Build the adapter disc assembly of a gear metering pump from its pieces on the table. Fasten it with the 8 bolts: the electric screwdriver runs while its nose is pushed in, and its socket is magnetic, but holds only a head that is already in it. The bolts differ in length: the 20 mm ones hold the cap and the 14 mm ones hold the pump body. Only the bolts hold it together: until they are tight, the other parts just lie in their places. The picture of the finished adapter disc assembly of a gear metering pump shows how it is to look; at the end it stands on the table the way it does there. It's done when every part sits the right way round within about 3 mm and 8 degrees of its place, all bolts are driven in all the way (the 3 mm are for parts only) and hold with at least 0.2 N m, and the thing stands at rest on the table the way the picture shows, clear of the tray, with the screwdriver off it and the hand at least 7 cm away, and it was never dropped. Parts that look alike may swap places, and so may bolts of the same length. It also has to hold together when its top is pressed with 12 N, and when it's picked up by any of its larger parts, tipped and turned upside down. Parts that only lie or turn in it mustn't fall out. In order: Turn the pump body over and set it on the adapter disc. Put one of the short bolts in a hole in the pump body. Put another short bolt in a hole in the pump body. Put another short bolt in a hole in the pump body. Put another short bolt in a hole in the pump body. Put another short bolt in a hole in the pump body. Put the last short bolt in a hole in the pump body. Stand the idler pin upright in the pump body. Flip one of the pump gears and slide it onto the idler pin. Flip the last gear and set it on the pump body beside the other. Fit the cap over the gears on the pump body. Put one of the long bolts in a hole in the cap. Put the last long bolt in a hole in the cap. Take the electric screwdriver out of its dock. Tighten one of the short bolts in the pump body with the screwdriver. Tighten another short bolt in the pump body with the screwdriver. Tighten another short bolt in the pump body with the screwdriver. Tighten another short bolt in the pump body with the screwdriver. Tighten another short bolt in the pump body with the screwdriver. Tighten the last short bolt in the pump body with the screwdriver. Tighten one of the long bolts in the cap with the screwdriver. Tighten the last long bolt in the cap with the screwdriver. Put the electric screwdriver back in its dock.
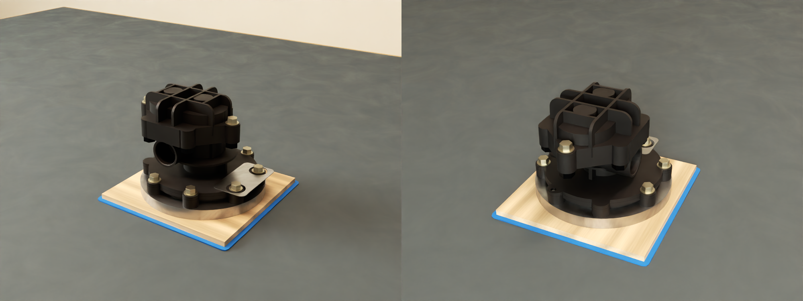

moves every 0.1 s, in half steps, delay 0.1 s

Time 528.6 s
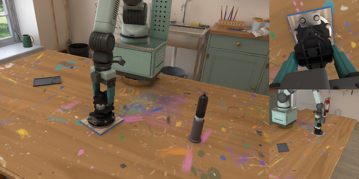C528 R474610436499600500424500565073e490480474

hold
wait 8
R500504500495500494500
R500508502491500491500
R498508504491500489500
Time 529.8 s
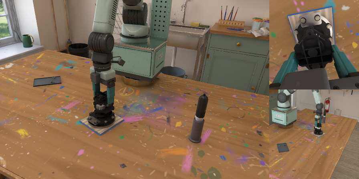C528 R474611436502600498424503565073e488481474

R498506502491500489500
R498508502491500489500
R498508502491500489500
R498508502491500489500
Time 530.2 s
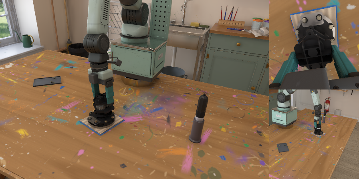C528 R474612436510599491425514565073e478481477

R498508502491500491500
R498508502
R500506500
R502504496
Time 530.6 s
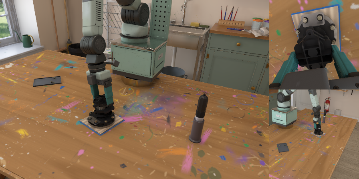C528 R473614437515598486426521564073e468483480

R504502496
R506500495
hold
R502502500507500505500
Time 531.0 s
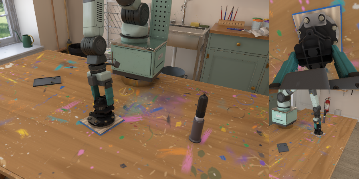C528 R474615436515598486426521564073e469483479

R502502500511500511500
R502502500512500515500
R500502498512500515500
R500502498509500513500
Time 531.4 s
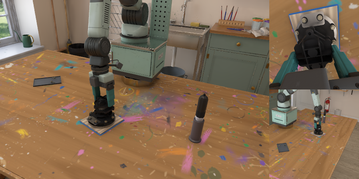C528 R475615436507600493425509565073e478483475

R500502500509500511500
R500502500507500507500
R498502502502500504500
hold
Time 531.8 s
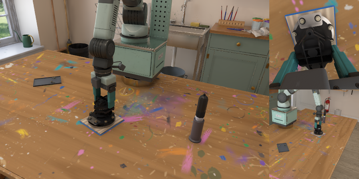C528 R474616436500600499424501565073e488484471

hold
hold
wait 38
R500502498
hold
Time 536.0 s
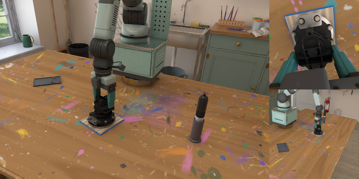C528 R474616436500600499424500565073e488484471

R502500500
hold
R500500500
R498500502
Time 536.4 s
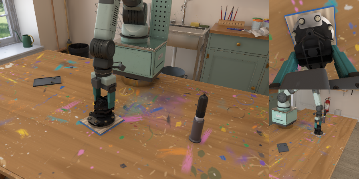C528 R474616436500600499424500565073e489484470

hold
R498500500
R498500498
R500500498
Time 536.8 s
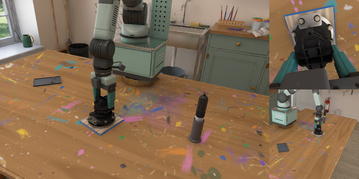C528 R474616436500600499424501565073e488484471

hold
R502500498
hold
R500500500
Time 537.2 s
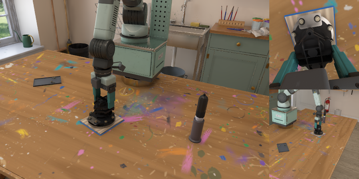C528 R474616436500600499424500565073e488484470

hold
R500502500
R500504500
R500506500
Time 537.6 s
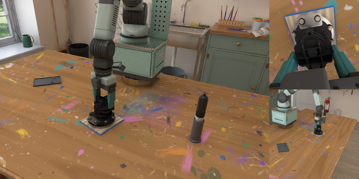C528 R474616436500600499424500565073e488484470

R500500500
hold
hold
hold
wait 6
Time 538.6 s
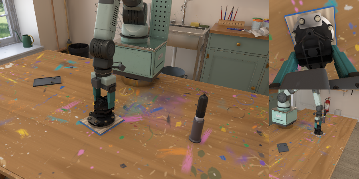C528 R474616436500600499424500565073e488484470

hold
hold
hold
hold
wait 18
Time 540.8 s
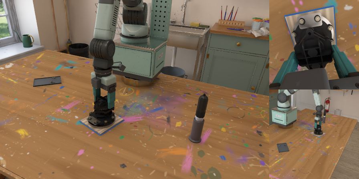C528 R474616436500600499424500565073e488484470

hold
hold
hold
hold
hold
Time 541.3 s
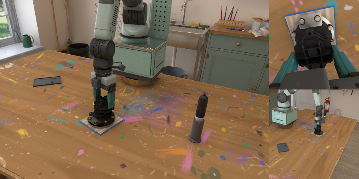C528 R474616436500600499424500565073e488484470

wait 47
R500498500
R500496500
R500490500
R500486500
R500482500
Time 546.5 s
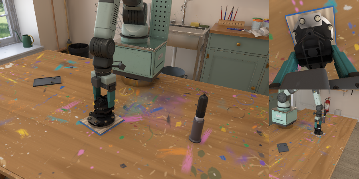C528 R474614436500600499424500565073e489484471

R500480500500498500500
R500482500502494500500
R500488500502488500500
R500494498500478500500
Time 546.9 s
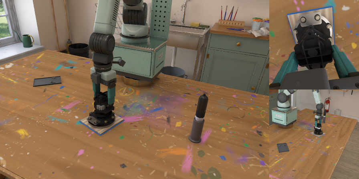C528 R474611436500600500422500563073e489481473

R500498500500468500500
R500500500500466500500
R500500500500464500500
R500498500500464502500
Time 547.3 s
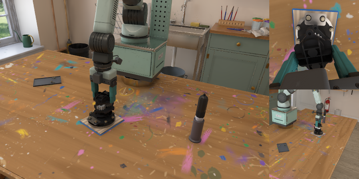C528 R474610436500600500410500543073e487480474

R498498500500464502500
R500500500500464500500
R500500500500462500500
R500500500500464500500
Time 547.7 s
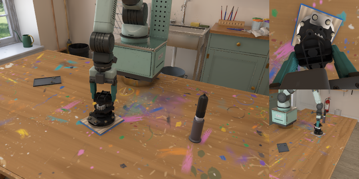C528 R474610436499600499402499519073e485480475

R500500500500464500500
R500500500500464500500
R500500500500464500500
R500500498500462500500
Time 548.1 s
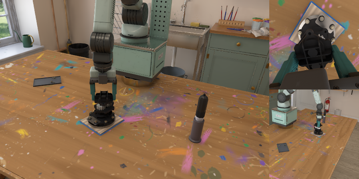C528 R474610436499600499401499488073e482480476

R498500498500464500500
R500500500502464500500
R500500500502464500500
R500500500500464500500
